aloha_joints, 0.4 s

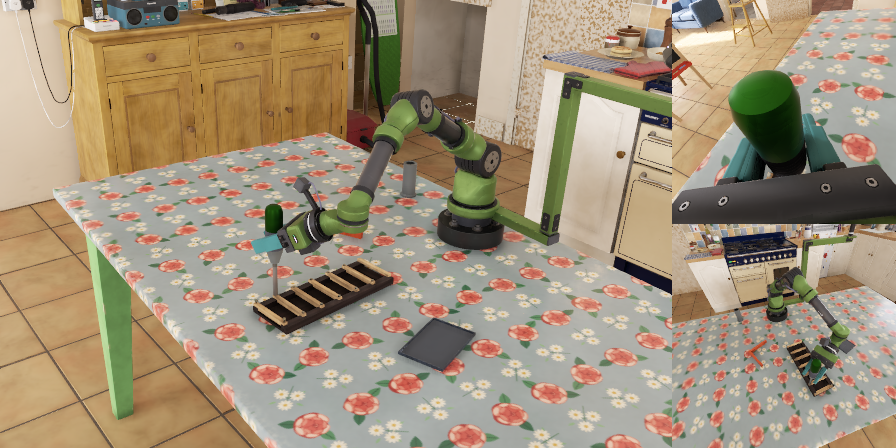R joints -5 52 21 74 -113 90 -87, 603 -11 147, 45 -77 -45, -86 -50 0, 42. Camera 1245 1129 814, -53 -73 -43, -82 58 2
[-0.089, 0.904, 0.360, 1.287, -1.979, 1.564, -1.525, 0.45]

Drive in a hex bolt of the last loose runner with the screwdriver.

[-0.113, 0.921, 0.340, 1.255, -1.979, 1.588, -1.554, 0.35]
